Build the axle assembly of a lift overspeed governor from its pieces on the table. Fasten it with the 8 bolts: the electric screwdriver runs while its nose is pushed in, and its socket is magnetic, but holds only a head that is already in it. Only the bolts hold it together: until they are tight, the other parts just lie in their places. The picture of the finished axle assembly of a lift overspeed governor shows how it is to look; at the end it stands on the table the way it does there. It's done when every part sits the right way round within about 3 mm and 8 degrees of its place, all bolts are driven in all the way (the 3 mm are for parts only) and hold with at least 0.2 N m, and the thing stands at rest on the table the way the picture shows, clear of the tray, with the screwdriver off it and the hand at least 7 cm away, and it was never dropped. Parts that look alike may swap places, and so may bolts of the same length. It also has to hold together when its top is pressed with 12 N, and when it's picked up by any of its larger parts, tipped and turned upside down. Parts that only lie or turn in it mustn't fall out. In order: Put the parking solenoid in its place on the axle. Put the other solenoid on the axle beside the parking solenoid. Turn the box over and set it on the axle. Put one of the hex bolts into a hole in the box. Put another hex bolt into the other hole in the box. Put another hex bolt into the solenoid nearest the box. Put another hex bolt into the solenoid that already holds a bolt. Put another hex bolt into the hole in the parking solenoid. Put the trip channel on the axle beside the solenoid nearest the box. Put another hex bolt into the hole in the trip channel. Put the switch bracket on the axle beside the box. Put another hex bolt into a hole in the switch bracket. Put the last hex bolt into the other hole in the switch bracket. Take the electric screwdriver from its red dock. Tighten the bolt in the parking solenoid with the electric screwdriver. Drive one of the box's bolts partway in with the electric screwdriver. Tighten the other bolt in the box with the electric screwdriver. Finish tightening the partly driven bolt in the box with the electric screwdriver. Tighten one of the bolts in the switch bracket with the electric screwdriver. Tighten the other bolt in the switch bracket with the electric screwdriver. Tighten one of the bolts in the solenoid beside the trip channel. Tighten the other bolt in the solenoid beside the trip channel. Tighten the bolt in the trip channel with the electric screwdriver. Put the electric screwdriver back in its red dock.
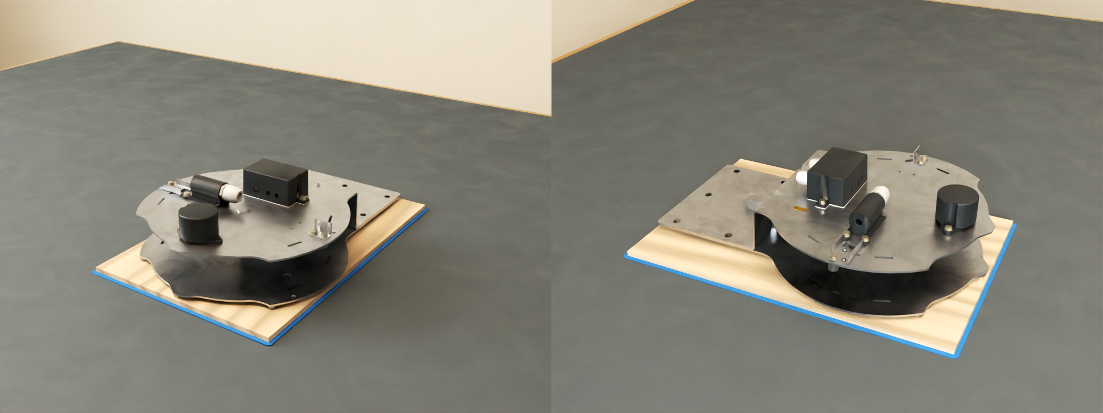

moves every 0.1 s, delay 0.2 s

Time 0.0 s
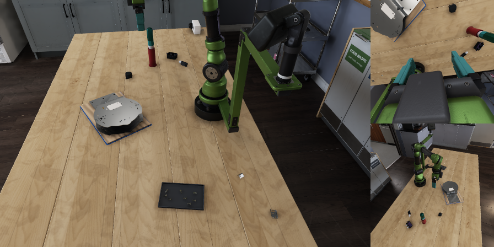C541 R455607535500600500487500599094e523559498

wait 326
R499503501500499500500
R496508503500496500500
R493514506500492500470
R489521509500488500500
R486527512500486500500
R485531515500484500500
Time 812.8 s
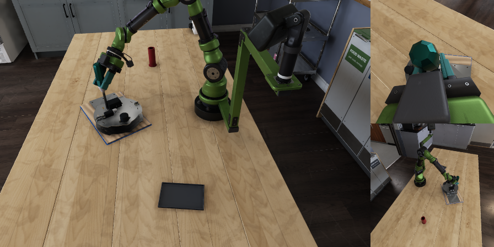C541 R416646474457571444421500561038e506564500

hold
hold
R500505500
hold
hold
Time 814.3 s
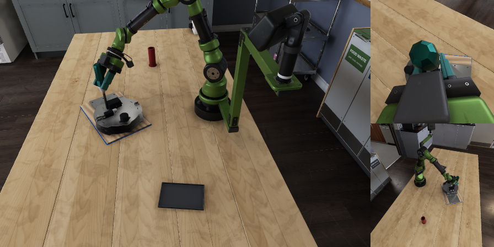C541 R416646474457570444421500561038e506564501

hold
hold
R500504500
hold
hold
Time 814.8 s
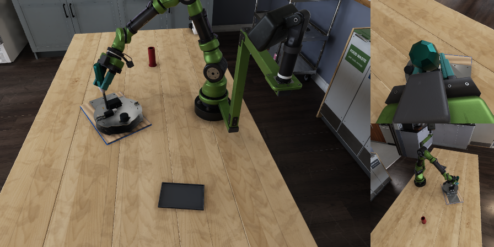C541 R416647474457571444421500561038e506564501

hold
hold
hold
R501504500
hold
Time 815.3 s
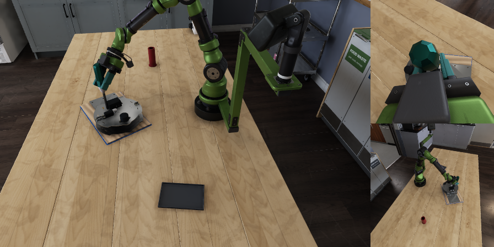C541 R416647474457571444421500561038e506564501

hold
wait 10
Re498502505
hold
hold
hold
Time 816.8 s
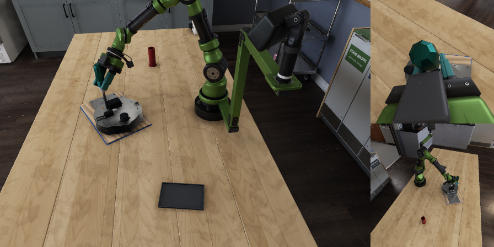C541 R416647474457571444421500561038e506564502

hold
hold
hold
R500499500
R499492499
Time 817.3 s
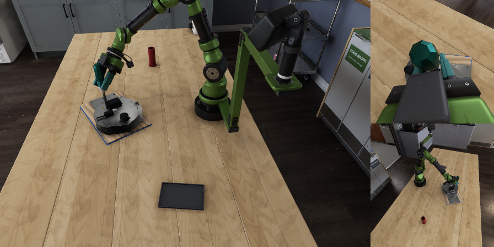C541 R416647474457571444421500561038e506564502

R499485499
R498477498
R499479500
R503486503
R509493508
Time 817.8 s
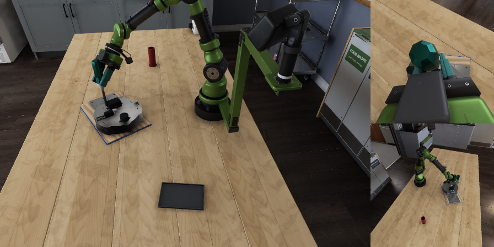C541 R416639474457571444421500561038e509563500

R516497512
R522499515
R525499518
R522500516
R517501511
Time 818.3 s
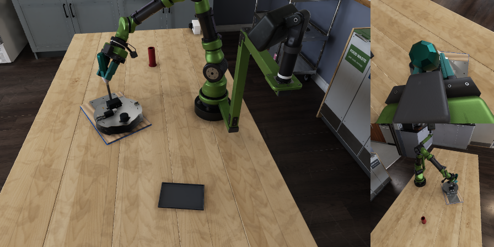C541 R425637481457571444421500561038e517560499

R510506507
R503510503
R500513500
R499512498
R499509499
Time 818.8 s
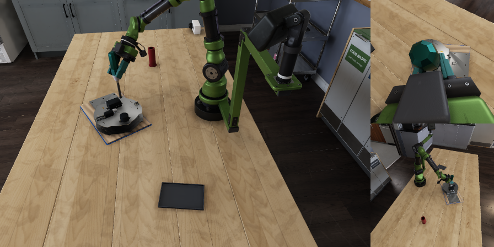C541 R430641484457571444421500561038e519560499

R499505499
R499503500
R500502500
R501502500
R501502500
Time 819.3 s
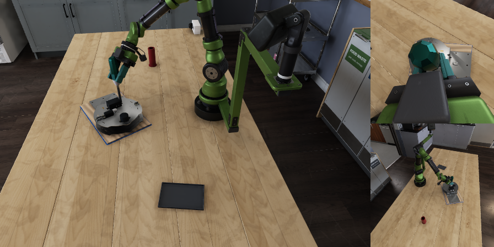C541 R429645484457571444421500561038e517561500

hold
R501502500
hold
hold
hold
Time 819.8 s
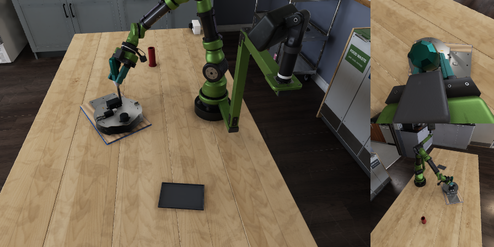C541 R429645484457571444421500561038e517561500

hold
hold
hold
hold
hold
